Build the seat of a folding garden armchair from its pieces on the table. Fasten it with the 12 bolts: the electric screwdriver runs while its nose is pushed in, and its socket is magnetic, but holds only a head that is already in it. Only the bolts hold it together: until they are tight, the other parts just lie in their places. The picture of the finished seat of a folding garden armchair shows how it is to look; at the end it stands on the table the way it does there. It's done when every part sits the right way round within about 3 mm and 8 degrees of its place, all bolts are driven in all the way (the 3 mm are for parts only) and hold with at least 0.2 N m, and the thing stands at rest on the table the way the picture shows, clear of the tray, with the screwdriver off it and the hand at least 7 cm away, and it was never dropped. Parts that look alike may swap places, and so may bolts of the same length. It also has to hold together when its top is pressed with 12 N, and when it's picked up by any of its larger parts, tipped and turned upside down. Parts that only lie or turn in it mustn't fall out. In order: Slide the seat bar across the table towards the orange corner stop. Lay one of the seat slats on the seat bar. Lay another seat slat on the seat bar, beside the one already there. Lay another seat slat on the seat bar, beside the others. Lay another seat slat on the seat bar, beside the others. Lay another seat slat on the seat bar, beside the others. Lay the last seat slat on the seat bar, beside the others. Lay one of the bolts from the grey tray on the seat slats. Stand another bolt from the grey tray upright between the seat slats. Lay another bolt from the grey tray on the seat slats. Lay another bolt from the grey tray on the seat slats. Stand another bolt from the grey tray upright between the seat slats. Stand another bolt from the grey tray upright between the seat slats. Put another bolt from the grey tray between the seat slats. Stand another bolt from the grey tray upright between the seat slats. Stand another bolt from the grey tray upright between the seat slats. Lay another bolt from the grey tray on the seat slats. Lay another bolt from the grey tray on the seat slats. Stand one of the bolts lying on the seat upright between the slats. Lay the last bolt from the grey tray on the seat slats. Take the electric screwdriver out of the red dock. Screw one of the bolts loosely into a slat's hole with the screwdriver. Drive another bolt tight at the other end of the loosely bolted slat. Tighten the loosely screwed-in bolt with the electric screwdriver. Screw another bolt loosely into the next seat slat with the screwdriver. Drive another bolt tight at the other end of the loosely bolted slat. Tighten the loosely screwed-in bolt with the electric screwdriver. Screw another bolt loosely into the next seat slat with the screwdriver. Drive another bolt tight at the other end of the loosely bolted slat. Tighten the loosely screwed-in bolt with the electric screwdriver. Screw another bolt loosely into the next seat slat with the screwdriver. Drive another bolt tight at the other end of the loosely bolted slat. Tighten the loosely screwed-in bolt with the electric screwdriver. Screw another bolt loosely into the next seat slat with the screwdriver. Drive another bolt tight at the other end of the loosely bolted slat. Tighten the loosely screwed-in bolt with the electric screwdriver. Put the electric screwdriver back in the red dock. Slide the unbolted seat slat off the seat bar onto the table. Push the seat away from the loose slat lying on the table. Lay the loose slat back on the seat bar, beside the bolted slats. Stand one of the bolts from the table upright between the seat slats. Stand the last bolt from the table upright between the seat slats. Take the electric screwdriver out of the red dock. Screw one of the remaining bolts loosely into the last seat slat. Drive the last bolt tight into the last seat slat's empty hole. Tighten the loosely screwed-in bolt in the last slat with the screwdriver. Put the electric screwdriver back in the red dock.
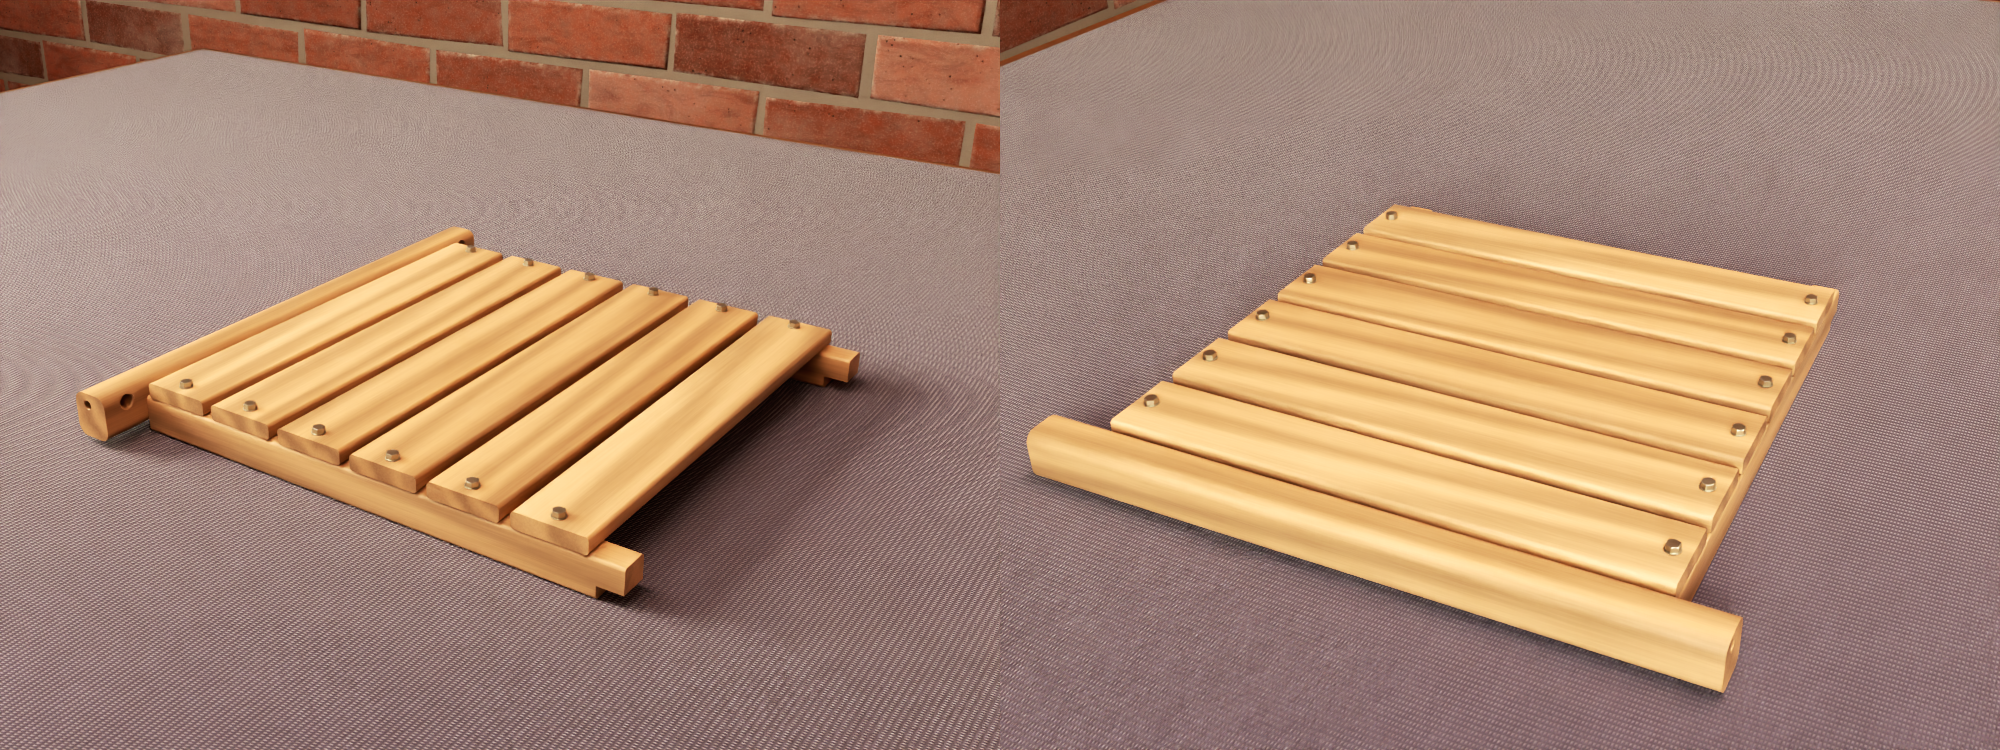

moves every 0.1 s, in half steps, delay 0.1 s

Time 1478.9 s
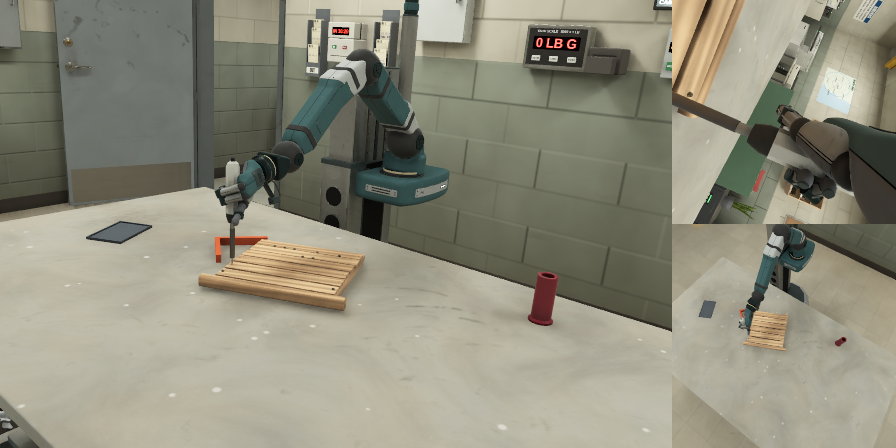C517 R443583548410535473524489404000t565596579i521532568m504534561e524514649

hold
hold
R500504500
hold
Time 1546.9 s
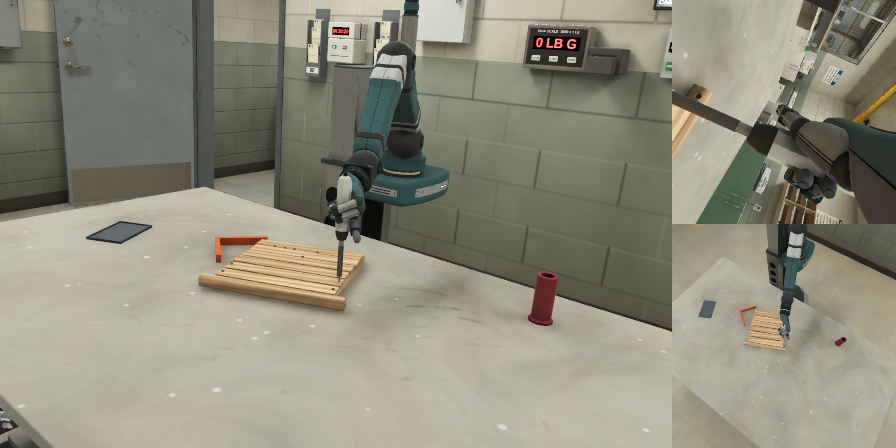C517 R503584527423534446554489417000t565596579i521532568m504534560e545508644

hold
hold
hold
hold
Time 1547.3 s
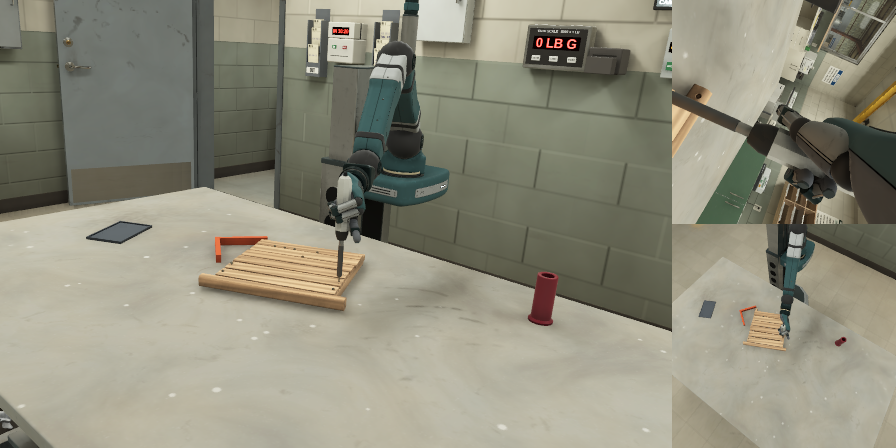C517 R503584527423534446554489417000t565596579i521532568m504534560e545508644

hold
hold
hold
R502500498
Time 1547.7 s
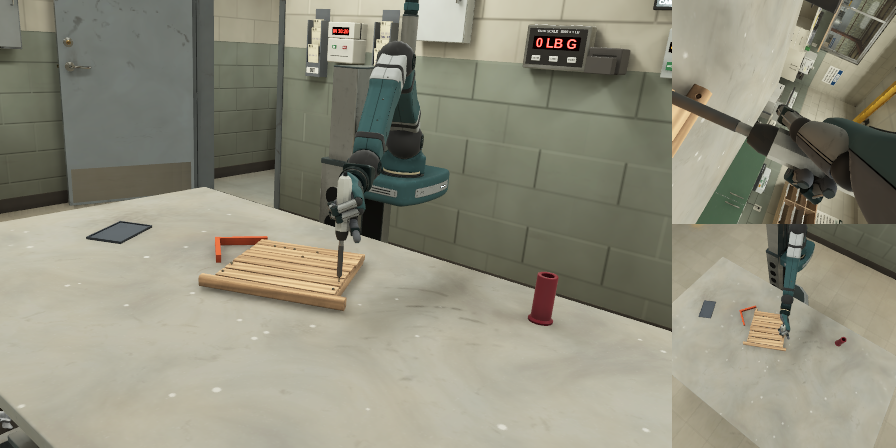C517 R503584527423534446554489417000t565596579i521532568m504534560e545508644

hold
R502502498
R500502498
R500502500
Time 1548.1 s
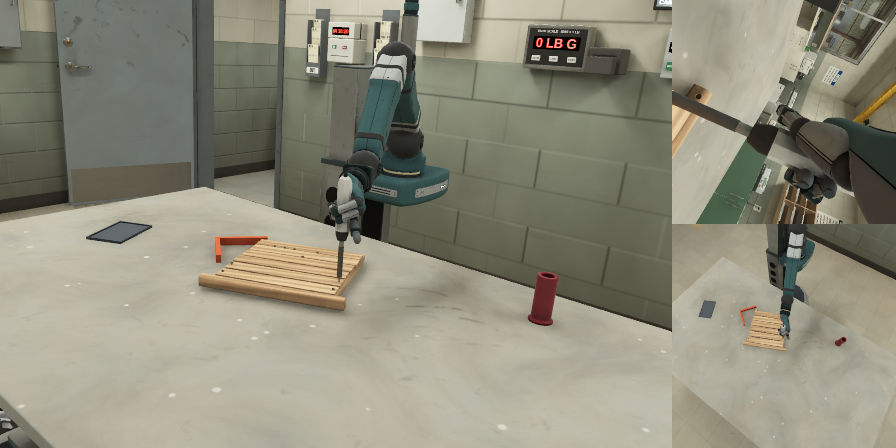C517 R503584527423534445554489417000t565596579i521532568m504534560e545509644

hold
R500502502
R500502500
hold
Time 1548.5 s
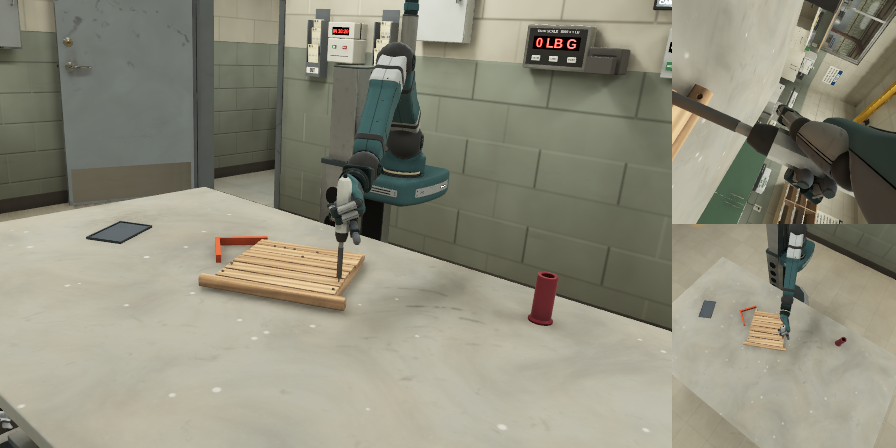C517 R503584527423534445554489417000t565596579i521532568m504534560e545509643

R502502500
hold
hold
hold
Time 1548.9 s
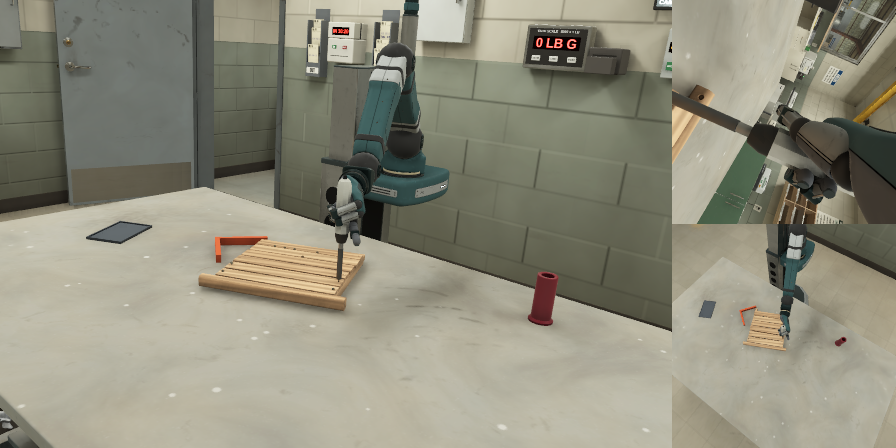C517 R503585527423534445554489417000t565596579i521532568m504534560e545509643

hold
hold
hold
hold
hold
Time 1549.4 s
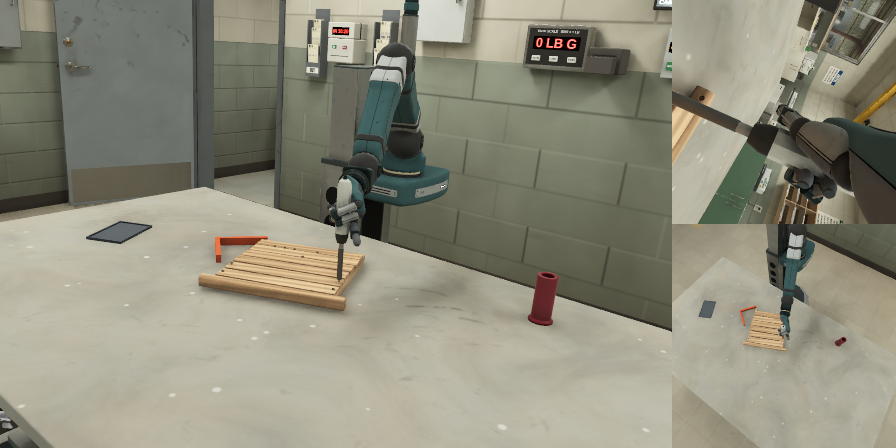C517 R503585527423534446554489417000t565596579i521532568m504534560e545509643

hold
hold
hold
hold
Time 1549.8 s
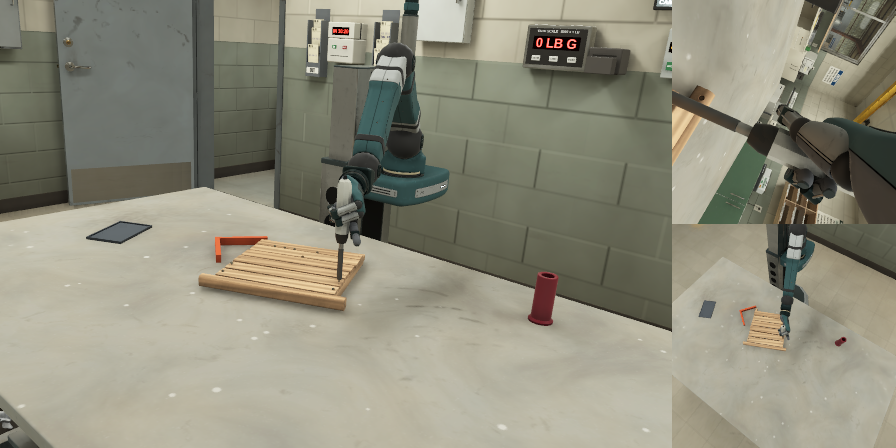C517 R503585527423534446554489417000t565596579i521532568m504534560e545509643

hold
hold
hold
hold
hold
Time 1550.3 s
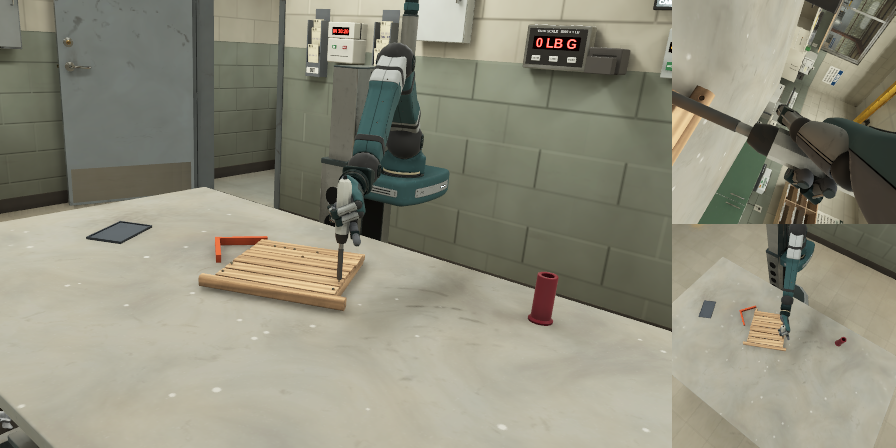C517 R503585527423534446554489417000t565596579i521532568m504534560e545509643

hold
hold
hold
hold
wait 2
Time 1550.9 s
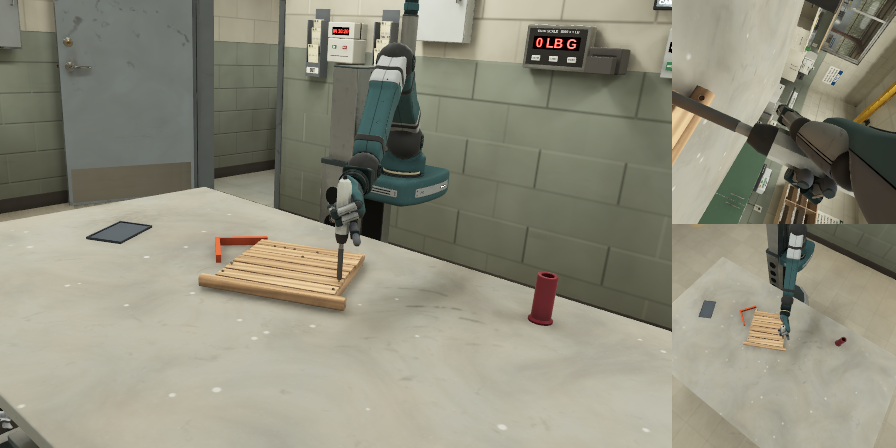C517 R503585527423534446554489417000t565596579i521532568m504534560e545509643

hold
hold
hold
hold
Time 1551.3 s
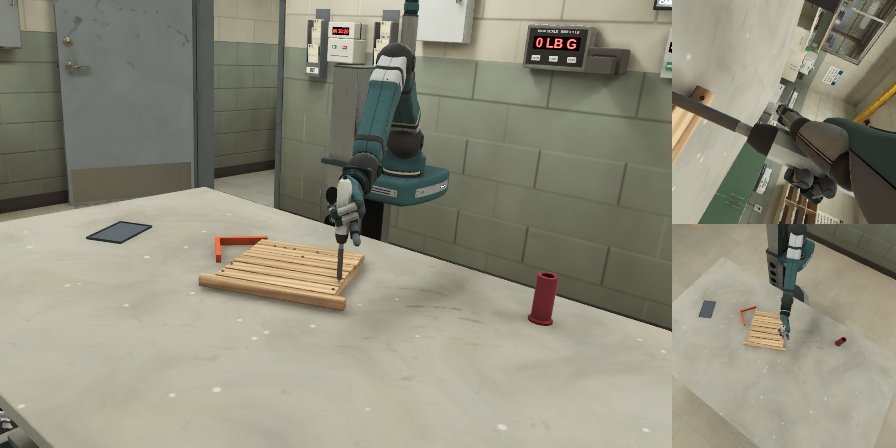C517 R503585527423534446554489417000t565596579i521532568m504534560e545509643

hold
hold
hold
hold
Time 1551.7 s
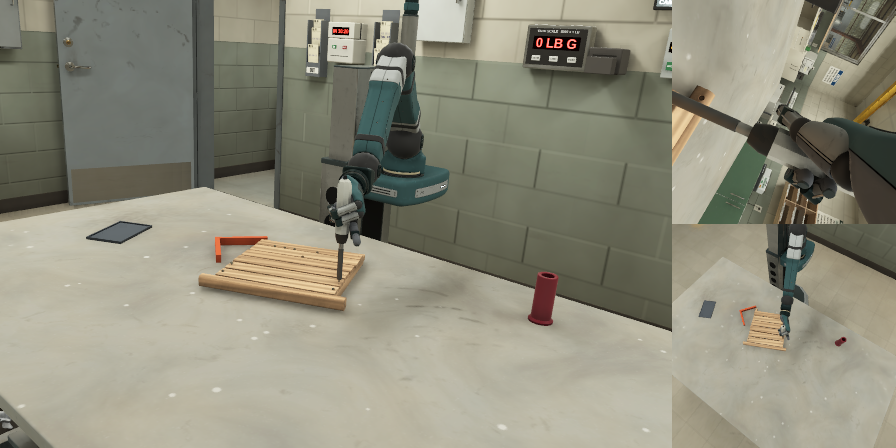C517 R503585527423534446554489417000t565596579i521532568m504534560e545509643

hold
hold
hold
hold
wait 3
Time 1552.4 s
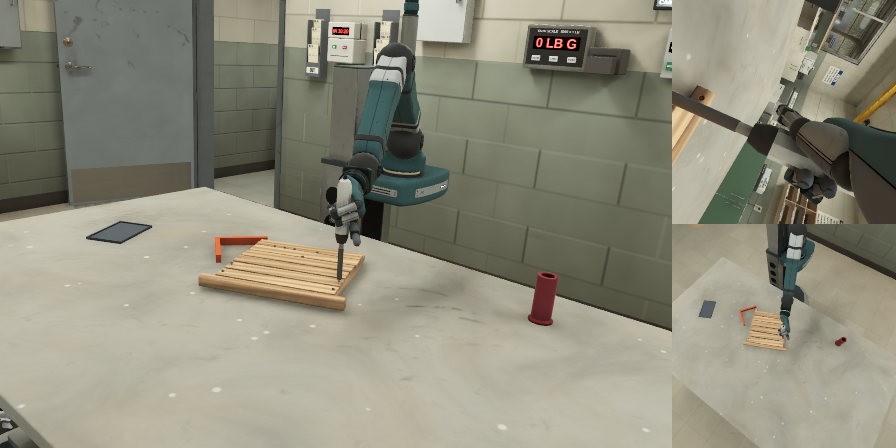C517 R503585527423534446554489417000t565596579i521532568m504534560e545509643

hold
hold
hold
hold
hold
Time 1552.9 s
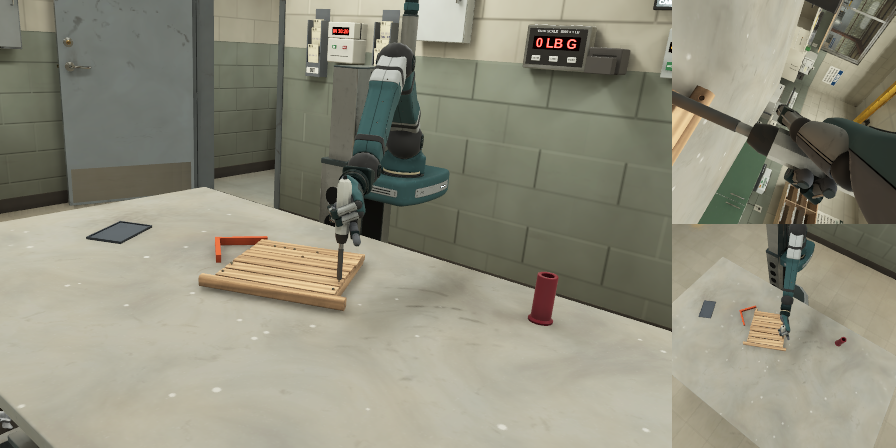C517 R503585527423534446554489417000t565596579i521532568m504534560e545509643

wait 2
R500502500
R500506500
R500508500
R500510500
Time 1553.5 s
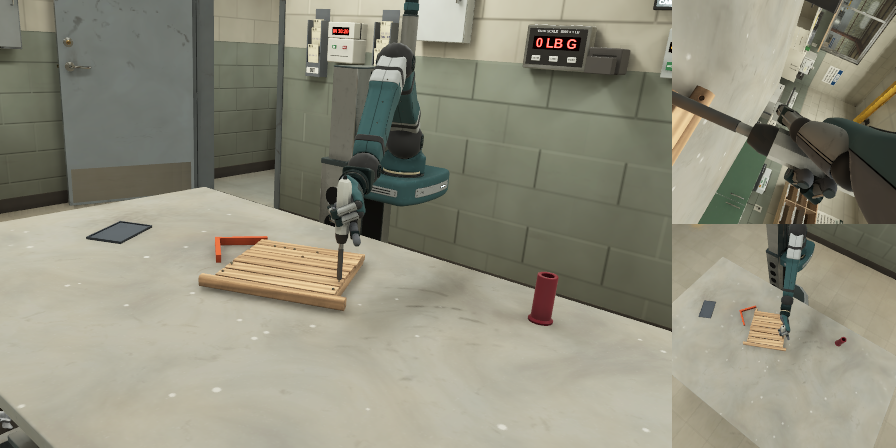C517 R503585527424534446554489417000t565596579i521532568m504534560e545509643

hold
R500508502
R500510502
hold
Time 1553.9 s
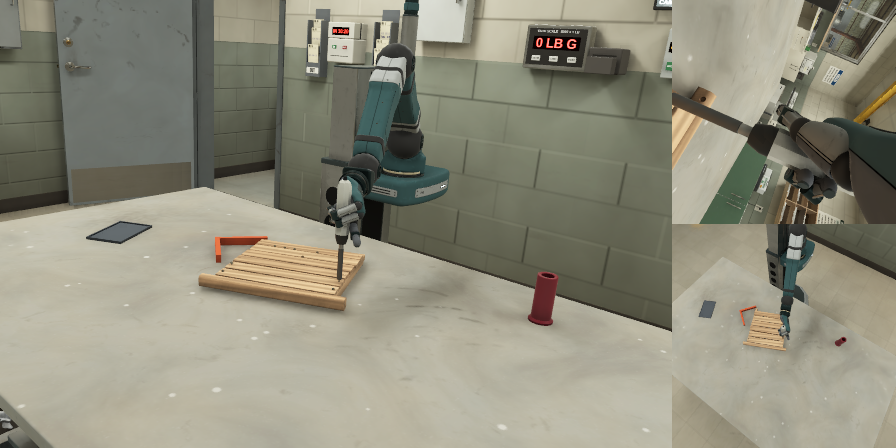C517 R503586527424535446554489417000t565596579i521532568m504534560e545510643

R498510500
hold
hold
R500510500
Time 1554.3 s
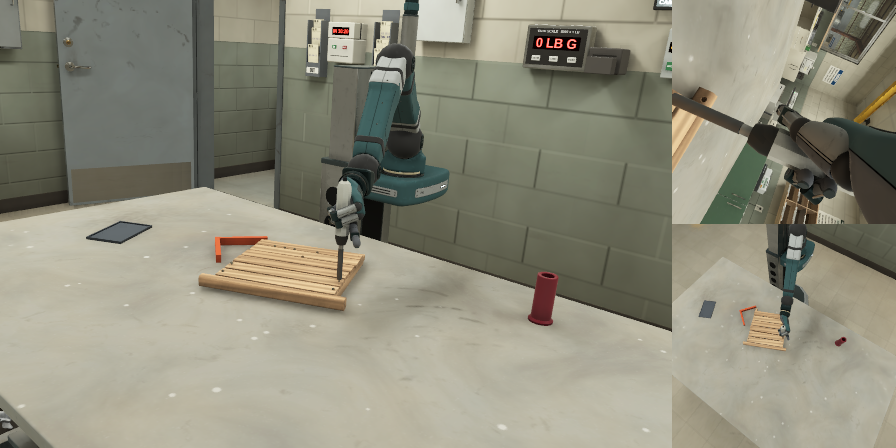C517 R503586527424535446554489417000t565596579i521532568m504534560e545510642

hold
hold
hold
hold
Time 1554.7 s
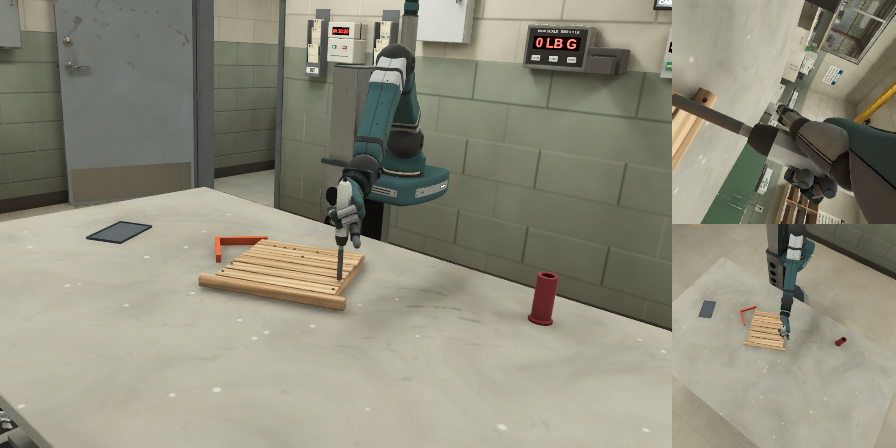C517 R503586527424535446554489417000t565596579i521532568m504534560e545510642

hold
R498510502
hold
hold
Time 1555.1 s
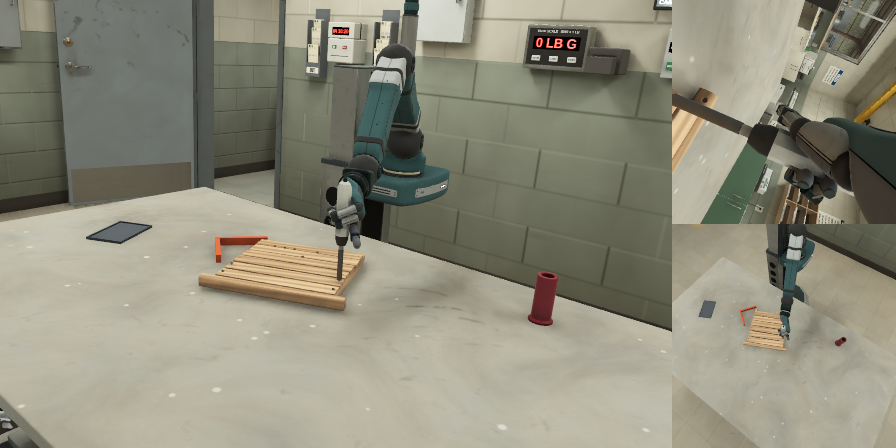C517 R503587527424535446554489417000t565596579i521532568m504534560e545510642

R500510500
hold
hold
hold
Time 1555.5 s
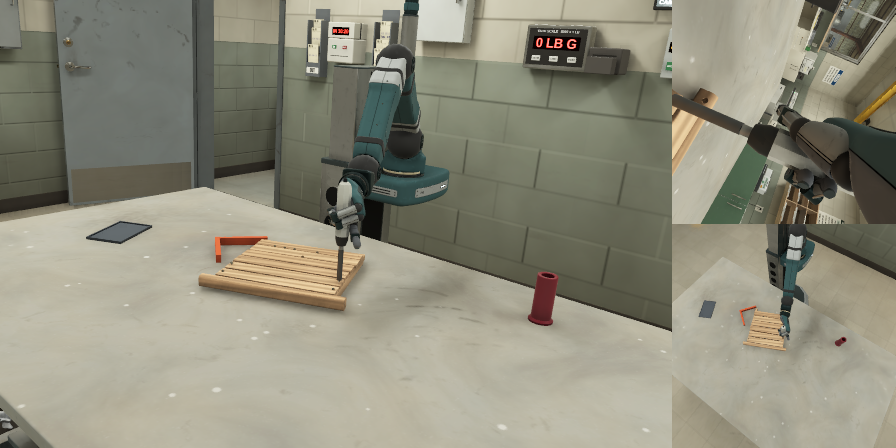C517 R503587527424535446554489417000t565596579i521532568m504534560e545510642

hold
R498510500
hold
hold
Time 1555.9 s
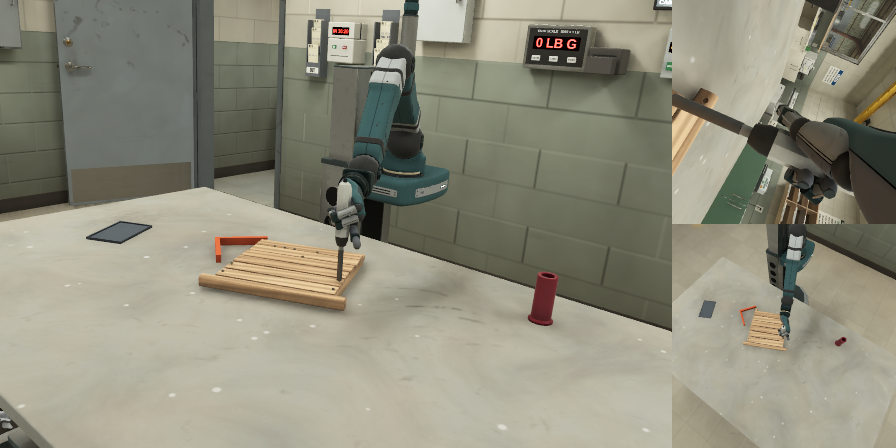C517 R503587527424535446554489417000t565596579i521532568m504534560e545510642

hold
hold
hold
R500510502
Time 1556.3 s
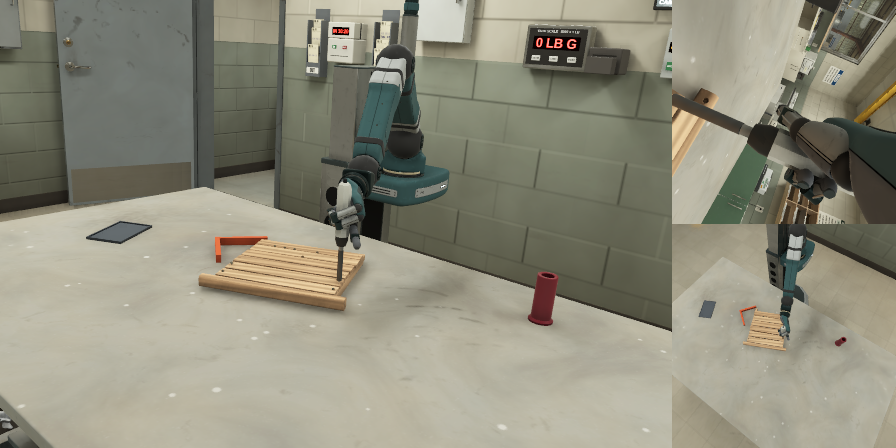C517 R503587527424535446554489417000t565596579i521532568m504534560e545510642

hold
hold
R498508500
hold
